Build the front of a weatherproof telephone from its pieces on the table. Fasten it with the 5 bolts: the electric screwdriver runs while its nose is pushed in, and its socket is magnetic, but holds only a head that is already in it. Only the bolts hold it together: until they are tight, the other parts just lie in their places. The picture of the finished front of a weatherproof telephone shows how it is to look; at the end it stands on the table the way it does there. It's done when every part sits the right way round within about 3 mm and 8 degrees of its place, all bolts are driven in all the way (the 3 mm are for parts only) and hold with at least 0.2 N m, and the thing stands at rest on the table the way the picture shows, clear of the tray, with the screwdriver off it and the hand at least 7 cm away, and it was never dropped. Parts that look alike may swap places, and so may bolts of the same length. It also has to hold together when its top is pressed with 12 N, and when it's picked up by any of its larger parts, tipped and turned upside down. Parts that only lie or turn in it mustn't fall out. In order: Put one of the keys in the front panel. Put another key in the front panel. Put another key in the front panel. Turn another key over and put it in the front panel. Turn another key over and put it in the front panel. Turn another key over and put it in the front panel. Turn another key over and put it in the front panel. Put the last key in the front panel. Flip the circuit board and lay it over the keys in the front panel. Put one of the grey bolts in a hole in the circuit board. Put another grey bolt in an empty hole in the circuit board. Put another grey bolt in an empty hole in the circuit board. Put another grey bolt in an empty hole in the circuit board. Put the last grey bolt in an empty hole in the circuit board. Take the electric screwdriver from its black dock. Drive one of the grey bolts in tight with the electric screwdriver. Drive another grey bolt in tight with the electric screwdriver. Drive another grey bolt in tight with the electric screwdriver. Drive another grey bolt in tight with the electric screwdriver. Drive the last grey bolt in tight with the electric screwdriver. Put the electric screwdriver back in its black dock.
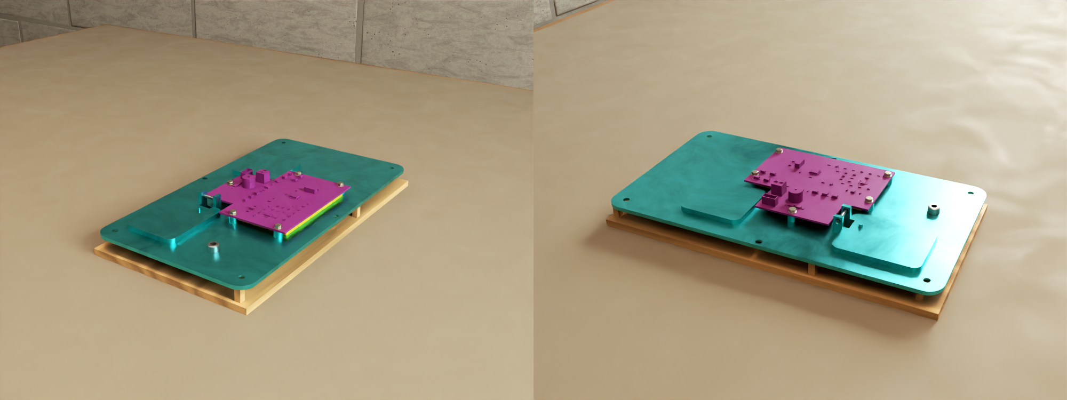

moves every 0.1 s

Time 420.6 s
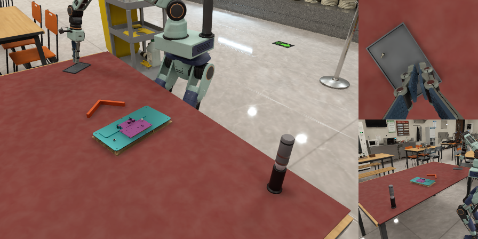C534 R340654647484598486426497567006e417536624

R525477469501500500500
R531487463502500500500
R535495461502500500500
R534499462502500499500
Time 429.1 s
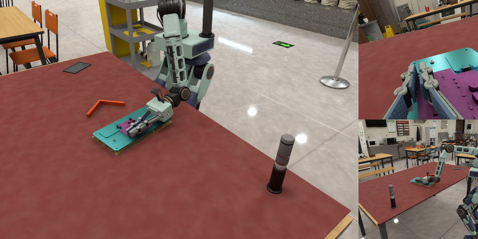C534 R453655462434518427426501567006e490562546

R499501501
R499501500
R500501499
R500501500
hold
R499501501499500501500
hold
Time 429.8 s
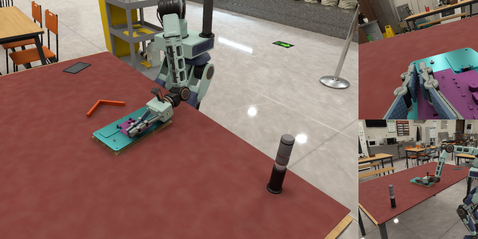C534 R453655462434518427426500567006e490562546

hold
hold
hold
hold
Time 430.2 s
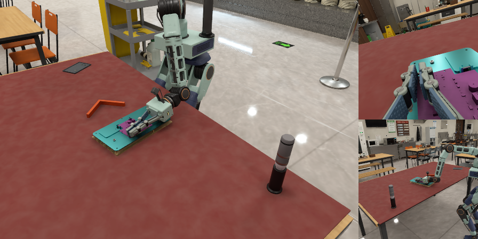C534 R453655462434518427426500567006e490562546

Re468509501
hold
hold
hold
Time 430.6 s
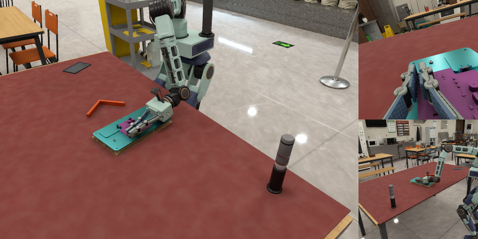C534 R452655462434518427426500567006e481564546

hold
hold
hold
hold
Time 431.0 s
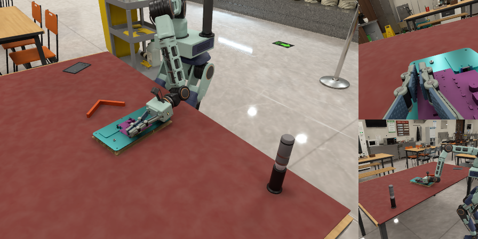C534 R452655462434519427426500567006e481564546

hold
hold
hold
hold
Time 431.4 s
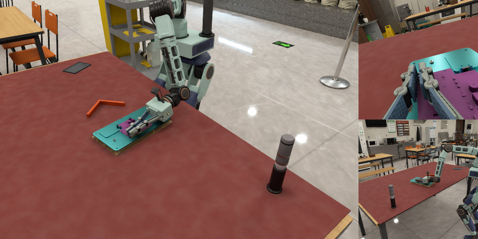C534 R452655462434519427426500567006e481564546

R500500499
hold
R500500499499500501514
R500500500499500501507
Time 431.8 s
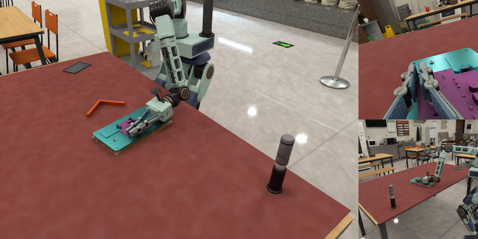C534 R453655462434518427426500567006e481564546

hold
hold
R499498500
R499492500
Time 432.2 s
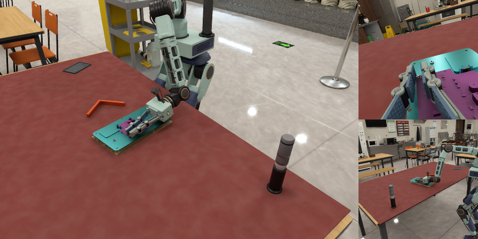C534 R453655462434518427426500567013e481564546

R499486500
R500485500500500500500
R500489500
hold
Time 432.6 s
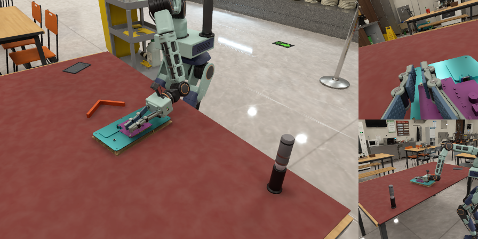C534 R452649462434518427426500567013e481559547

hold
hold
hold
hold
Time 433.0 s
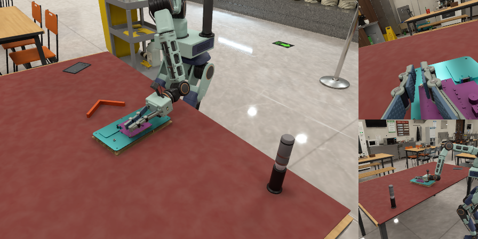C534 R452649462434518427426500567013e481559547

hold
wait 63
R497499508501501498500
R493499520503502496500
R489498532505502493500
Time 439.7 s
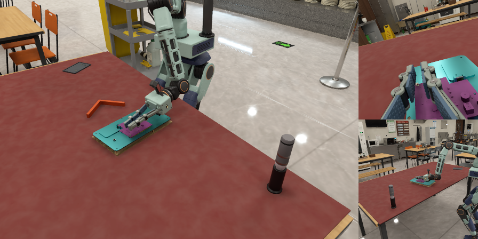C534 R451649466434521428427501568013e479555549

R486499540507503491500
R484499544508504489500
R484500546508505489500
R483499546508505489500e484466524
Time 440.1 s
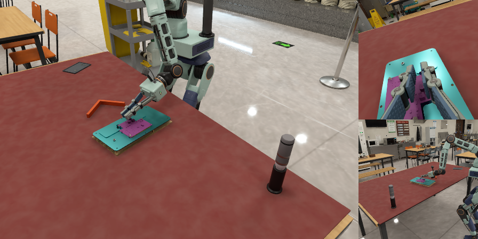C534 R445648485435539434430504572013e470541556

R482498546508505489500
R483498547509504489500
R484500549509504489500
R483500549509505489500
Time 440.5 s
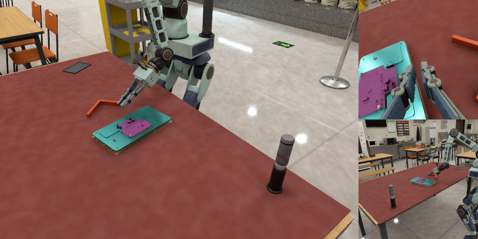C534 R437648506439557444435506576013e463526569

R482500546508505489500
R481500548508505489500
R481502549509504489500
R481502548508504489500
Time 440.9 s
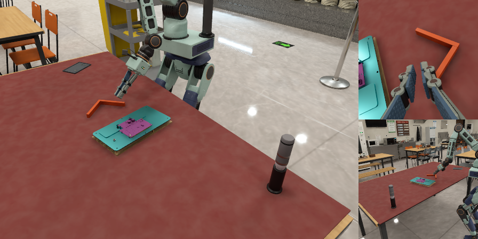C534 R429648527447572456441506581013e458515584

R479500547508505489500
R476499548507505490500
R476499546507504491500
R476499545507504491500
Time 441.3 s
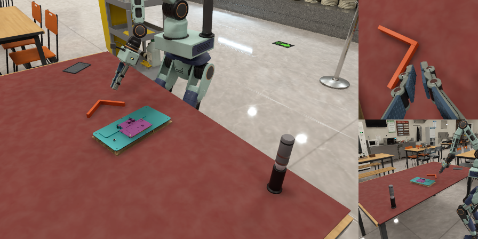C534 R419648548456584467448506585013e455507599

R477500545506505491515
R477502544506505491500
R476503542505504492500
R474502541505504493500
